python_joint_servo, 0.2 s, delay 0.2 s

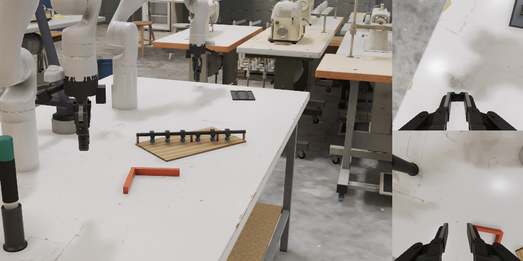R joints 3 15 37 121 -12 48 68, 349 -481 931, 0 -1 -100, -45 89 -1, 34. L joints -86 42 -24 103 25 40 21, 211 757 815, 0 0 -100, 47 -88 0, 23. Camera 946 -1485 1326, -30 90 -31, 95 32 1
right.servo_j([0.051, 0.254, 0.650, 2.115, -0.206, 0.830, 1.193])
right.gripper.move(0.034)
left.servo_j([-1.508, 0.727, -0.418, 1.804, 0.433, 0.702, 0.359])
left.gripper.move(0.023)

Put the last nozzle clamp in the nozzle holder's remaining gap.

right.servo_j([0.051, 0.254, 0.650, 2.115, -0.207, 0.830, 1.194])
left.servo_j([-1.394, 0.595, -0.415, 2.013, 0.403, 0.616, 0.220])
left.gripper.move(0.012)
